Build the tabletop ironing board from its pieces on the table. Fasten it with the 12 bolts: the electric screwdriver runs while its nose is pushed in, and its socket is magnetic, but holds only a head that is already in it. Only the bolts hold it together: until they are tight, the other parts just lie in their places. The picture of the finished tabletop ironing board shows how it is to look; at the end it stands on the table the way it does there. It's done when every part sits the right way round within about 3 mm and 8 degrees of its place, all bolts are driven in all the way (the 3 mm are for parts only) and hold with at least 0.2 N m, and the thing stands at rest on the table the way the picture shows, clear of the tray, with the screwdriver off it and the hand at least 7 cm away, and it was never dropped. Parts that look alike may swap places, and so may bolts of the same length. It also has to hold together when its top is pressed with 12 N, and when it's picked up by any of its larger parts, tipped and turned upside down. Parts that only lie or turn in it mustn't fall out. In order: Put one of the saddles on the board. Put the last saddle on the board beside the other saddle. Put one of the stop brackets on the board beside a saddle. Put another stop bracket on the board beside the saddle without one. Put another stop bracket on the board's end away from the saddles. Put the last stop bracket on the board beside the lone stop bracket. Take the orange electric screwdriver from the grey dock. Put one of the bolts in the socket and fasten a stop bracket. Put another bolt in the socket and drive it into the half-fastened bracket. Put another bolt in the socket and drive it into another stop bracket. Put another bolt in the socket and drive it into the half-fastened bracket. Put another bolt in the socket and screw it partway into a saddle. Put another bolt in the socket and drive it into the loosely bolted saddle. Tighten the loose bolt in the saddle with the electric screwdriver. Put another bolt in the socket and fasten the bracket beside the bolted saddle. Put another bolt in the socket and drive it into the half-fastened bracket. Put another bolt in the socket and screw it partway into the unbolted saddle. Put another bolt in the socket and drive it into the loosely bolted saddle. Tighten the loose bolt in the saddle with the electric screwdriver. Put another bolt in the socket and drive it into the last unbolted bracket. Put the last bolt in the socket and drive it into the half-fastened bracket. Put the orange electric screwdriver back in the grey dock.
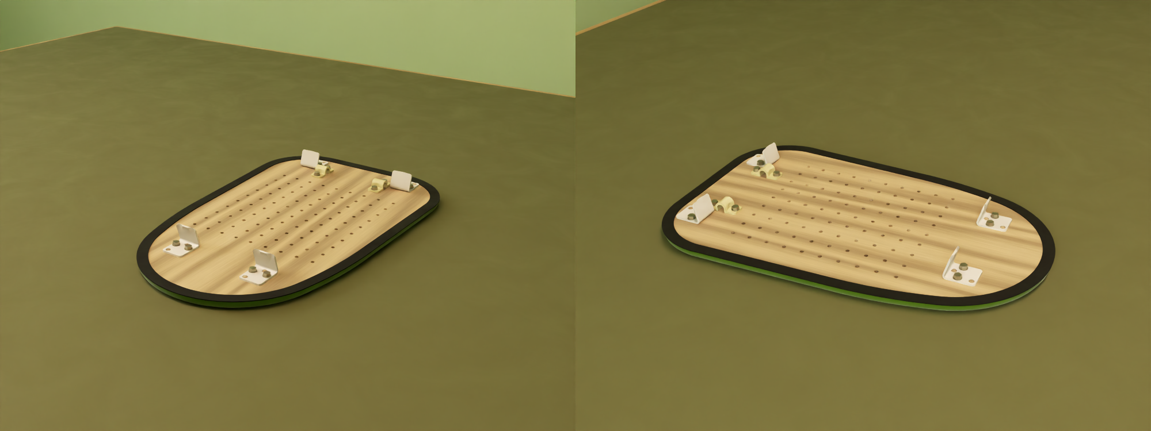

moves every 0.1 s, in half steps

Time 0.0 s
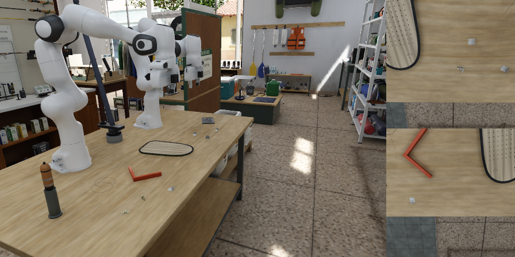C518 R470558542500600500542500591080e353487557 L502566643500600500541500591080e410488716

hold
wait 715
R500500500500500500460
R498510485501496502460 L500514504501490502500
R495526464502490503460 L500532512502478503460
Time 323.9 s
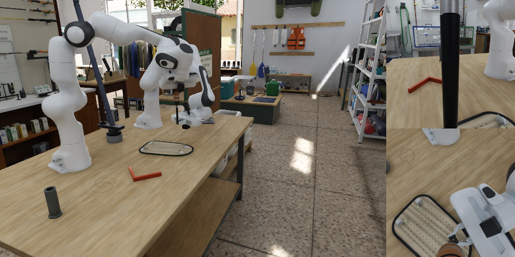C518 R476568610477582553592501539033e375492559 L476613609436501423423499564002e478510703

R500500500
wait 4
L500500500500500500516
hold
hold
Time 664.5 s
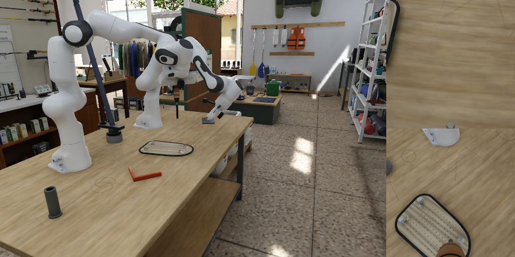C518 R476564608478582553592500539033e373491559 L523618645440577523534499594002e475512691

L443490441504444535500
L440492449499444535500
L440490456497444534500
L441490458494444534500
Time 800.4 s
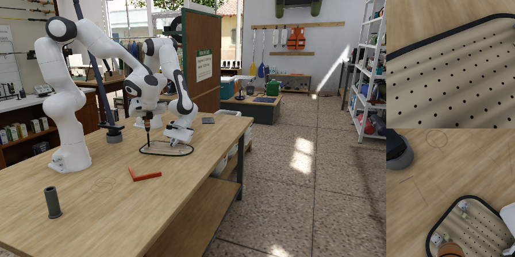C518 R433605604478582553592500538033e353487563 L466648607454570446424501565000e451508671

hold
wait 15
R500500500
R500502500
hold
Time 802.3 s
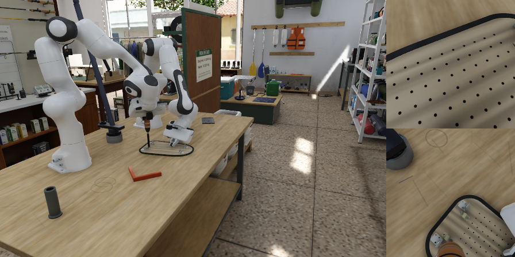C518 R433605604478582553592500538033e354487563 L466648607454570446424501565000e451508671

R500502500
R502502499
R500502500
hold
hold
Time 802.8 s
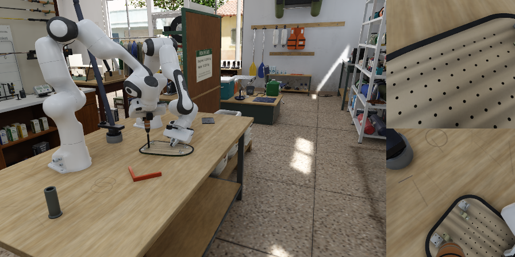C518 R433606604478582553592501538033e354487563 L466648607454570446424501565000e451508671

hold
hold
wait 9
R500500500
R500502500
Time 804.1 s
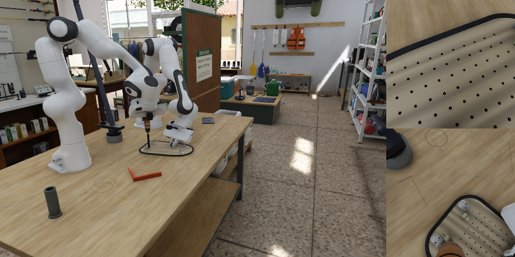C518 R433606604478582553592500538033e354487563 L466648607454570446424501565000e451508671

hold
hold
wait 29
R500500500
R500502500
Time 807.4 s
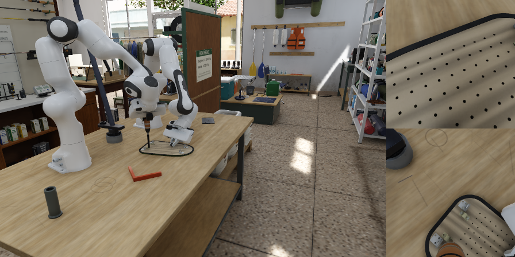C518 R433606604478582553592500538033e355487563 L466648607454570446424501565000e451509671

R500504500
R502506499
R502506499
R500506500
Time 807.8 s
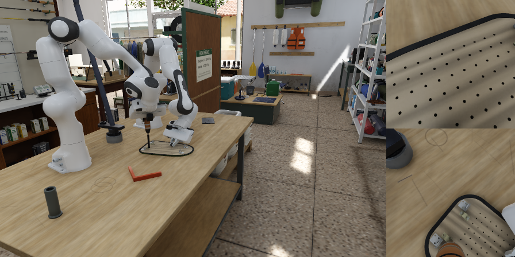C518 R433607604477582553592501538033e356487563 L466648607454570446424501565000e451509671

R499506503
R498506501
hold
R497506499
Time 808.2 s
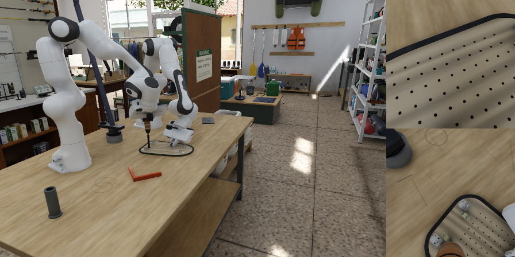C518 R433607605478582552592501538033e356487563 L466648607454570446424501565000e451509671

R498506497
hold
R502506499
R503508501
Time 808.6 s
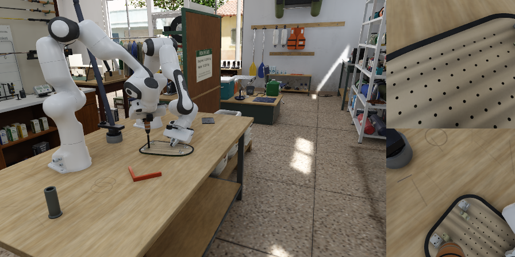C518 R433607604478582553592500538033e356488563 L466648607454570446424501565000e451509671

R501508502499500498500
R499506503
R497506502
R497500502
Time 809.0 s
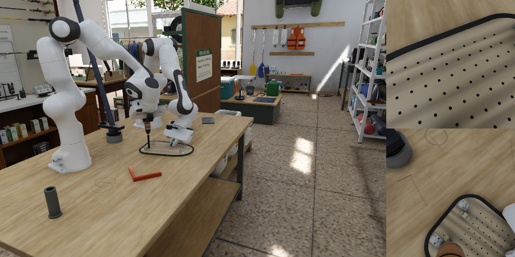C518 R433608605477582552592501538033e356488563 L466648607454570446424501565000e451509671

R497492499
R498484501
R500474500
R502460499
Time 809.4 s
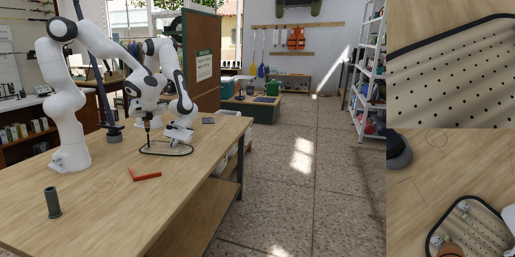C518 R433605605478582552592500538033e353487563 L466648607454570446424501565000e451509671

R501452495
R504454491
R507464484
R506480487
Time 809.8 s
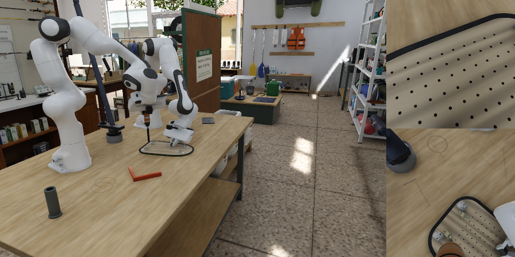C518 R433596603478582552592500538033e346487564 L466648607454570446424501565000e451509671

hold
R500498500 L498510501
hold
hold
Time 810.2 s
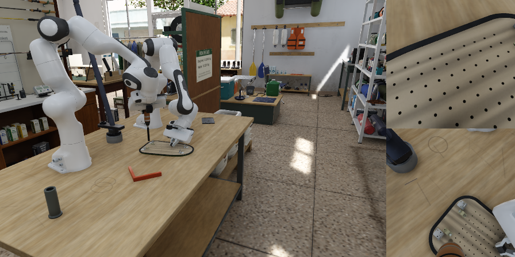C518 R434595602478582553592500538033e346487564 L466648607454570446424501565000e451509671

hold
hold
hold
hold
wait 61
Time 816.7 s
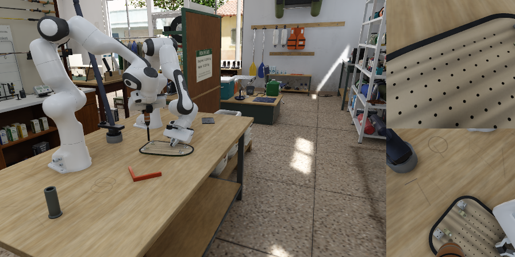C518 R434595602478582553592500538033e346487564 L466648607454570446424501565000e451509671

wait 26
L498506501
L498494501
L504478507
L516456521
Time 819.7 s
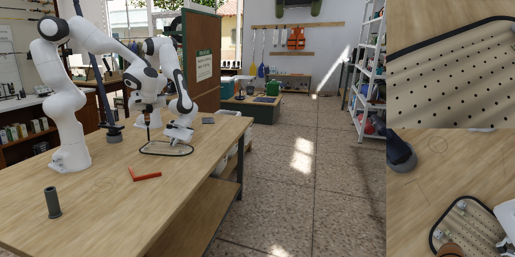C518 R434595602478582553592500538033e346487564 L467646608453570446424500565000e450507673

L529446539502498499509
L537450560505494497500
L540460576509490495500
L543474591511486491500
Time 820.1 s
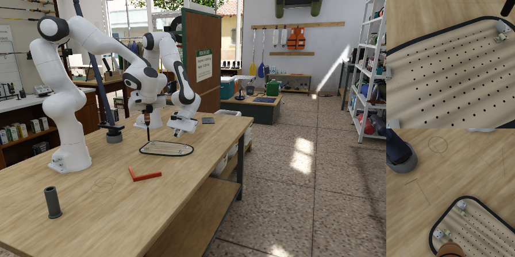C518 R434595602478582553592500538033e346487564 L474636620458573446421500562008e447499684

L544484597513486490500
L545492598516484491500
L544492597516484491500
L544494597516484491500
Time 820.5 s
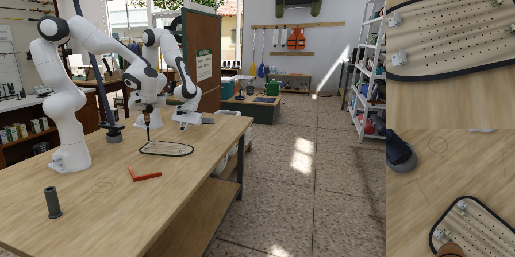C518 R434595602478582553592500538033e346487564 L483633640469580449414500552008e445494695

L545494598516484491500
L544496600517484493500
L546496600518484492500
L545496601518486492500
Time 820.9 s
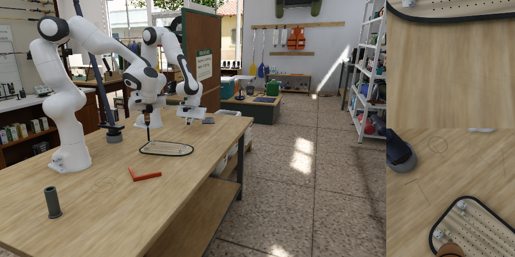C518 R434595602478582553592500538033e346487564 L491632659478586455410500543008e443491704

L542496601517484493500
L544498600517484493500
L546500600517484493500
L545502601518484494500
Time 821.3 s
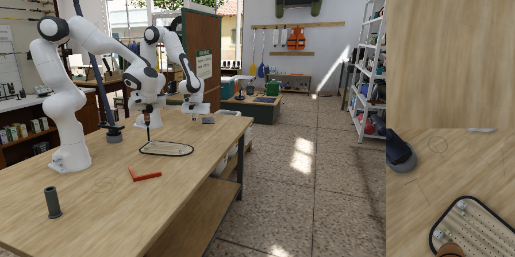C518 R434595602478582553592500538033e346487564 L502631683489593464405500531008e443490711

L544504600520484495500
L544504600520484495500
L544506599518484494500
L544506600518484494500
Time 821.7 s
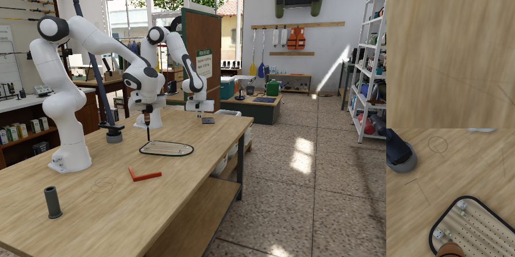C518 R434595602478582553592500538033e346487564 L511632704495597476402500519008e446490714

L545508598519482496500
L545512598519482496500e539514484
L544516597520484498500
L543516595518486499500
